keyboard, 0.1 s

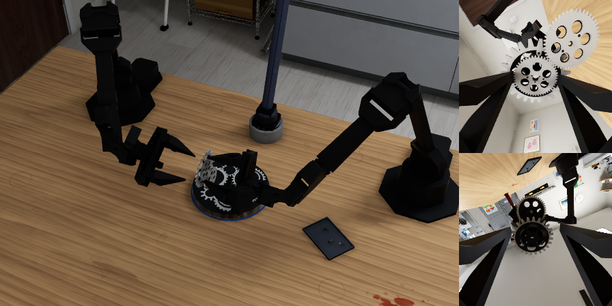R -123 1066 1104, 93 2 -36, 34 -37 87, 65. L -62 1032 1052, -90 0 43, -20 90 -40, 57. Camera 1231, -1 68 73, 100 1 0

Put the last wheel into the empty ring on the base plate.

R> d6 f3 s4 e1 L> x5
